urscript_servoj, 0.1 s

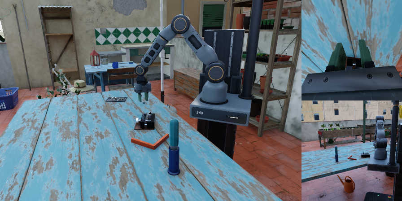R joints 79 31 111 0 38 -123, 141 -416 852, -1 1 -100, -70 71 1, 31. Torso joints 472. Base. Camera 1260 193 1277, -85 -42 -32, -44 90 -3
servoj([1.3800, 0.5448, 1.9423, -0.0026, 0.6589, -2.1540])
rq_move(171)
set_torso([0.472])
set_base([0.000, 0.000, 0.0000])

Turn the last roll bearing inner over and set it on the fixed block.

servoj([1.5131, 0.6282, 1.8087, 0.1690, 0.8267, -2.4214])
set_base([0.000, 0.000, 0.0002])
